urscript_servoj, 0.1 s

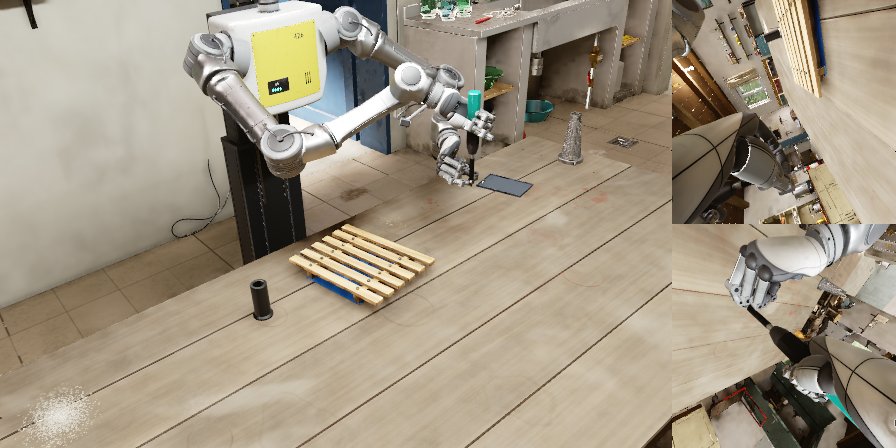R joints 62 13 -53 93 21 -61 -60, 752 147 330, 97 3 -24, -15 87 -47, 0, tips 25 83 119, 25 77 90, 6 49 77, -12 46 76. L joints 30 51 -55 103 -32 -15 11, 691 163 180, 96 3 -28, -4 100 -4, 0, tips 19 -46 122, 20 -58 123, 7 -49 67, -11 -46 60. Torso joints 746. Base. Camera 1603 -912 876, -71 50 -50, 61 79 -7
servoj([1.0847, 0.2249, -0.9308, 1.6205, 0.3618, -1.0593, -1.0554]) # right
rq_move(255) # right
set_thumb([0.025, 0.083, 0.119]) # right
set_index([0.025, 0.077, 0.090]) # right
set_middle([0.006, 0.049, 0.077]) # right
set_ring([-0.012, 0.046, 0.076]) # right
servoj([0.5167, 0.8954, -0.9653, 1.8016, -0.5626, -0.2702, 0.1843]) # left
rq_move(255) # left
set_thumb([0.019, -0.046, 0.122]) # left
set_index([0.020, -0.058, 0.123]) # left
set_middle([0.007, -0.049, 0.067]) # left
set_ring([-0.011, -0.046, 0.060]) # left
set_torso([0.746])
set_base([0.000, 0.000, 0.0000])

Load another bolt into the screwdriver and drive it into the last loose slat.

servoj([1.0987, 0.2047, -0.9542, 1.6114, 0.2847, -1.1374, -0.9412]) # right
set_thumb([0.028, 0.096, 0.109]) # right
set_index([0.025, 0.075, 0.087]) # right
set_middle([0.006, 0.049, 0.074]) # right
set_ring([-0.012, 0.047, 0.073]) # right
set_thumb([0.021, -0.053, 0.118]) # left
set_index([0.021, -0.052, 0.120]) # left
set_middle([0.007, -0.048, 0.068]) # left
set_ring([-0.011, -0.046, 0.061]) # left
